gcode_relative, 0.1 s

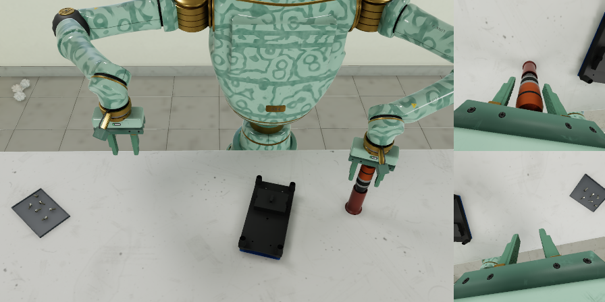R 401 -400 1003, 0 0 -100, 0 -100 0, 40. L 407 216 894, 0 0 -100, -34 -94 0, 56. Base. Camera 1143 -168 1772, -69 2 -72, 1 100 1

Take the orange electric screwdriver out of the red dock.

T2 G91 G1 X-0.3 Y0.0 Z-0.4
